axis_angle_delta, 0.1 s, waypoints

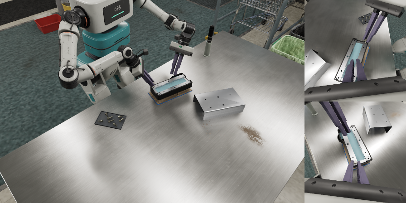R 426 -63 857, 38 37 -85, 62 -78 -7, 13. L 492 62 884, 5 -54 -84, -100 -8 -1, 10. Base. Camera 1042 -913 1745, -41 58 -70, 81 59 1

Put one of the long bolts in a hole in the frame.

right position: 0.1 -0.1 -0.3; gripper: 0.7
base: 0.0 0.0 0.0
